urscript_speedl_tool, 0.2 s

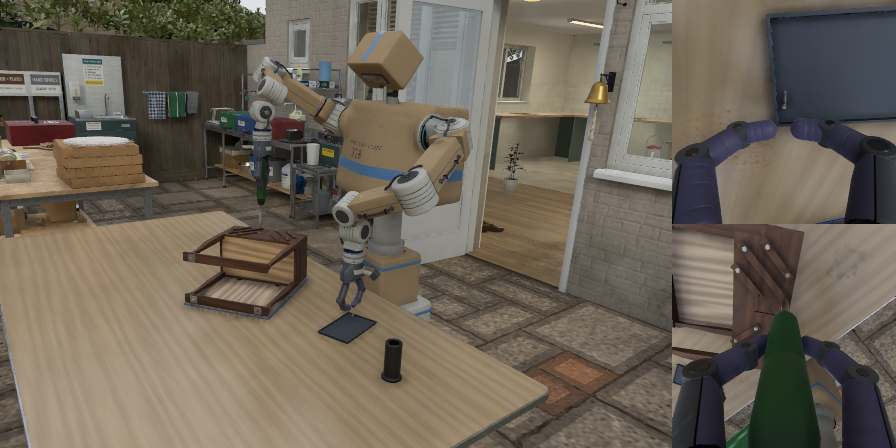R -227 345 1621, 0 100 -1, 17 1 99, 22, tips 0 -19 145, 0 19 146. L 65 631 1325, 0 100 0, -58 0 -81, 11, tips 0 14 130, 0 -13 130. Base. Camera 654, 1 28 96, 100 -4 0

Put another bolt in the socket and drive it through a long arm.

speedl(in_tool([0.005, 0.001, 0.042, 0.00, 0.00, 0.00]), a=5) # right
rq_move(240) # right
set_thumb([0.000, 0.000, 0.000]) # right
set_index([0.000, 0.000, 0.000]) # right
speedl(in_tool([0.000, 0.000, 0.000, 0.00, 0.00, 0.00]), a=5) # left
rq_move(234) # left
set_thumb([0.000, 0.000, 0.000]) # left
set_index([0.000, 0.000, 0.000]) # left
set_base([0.000, 0.000, 0.00])
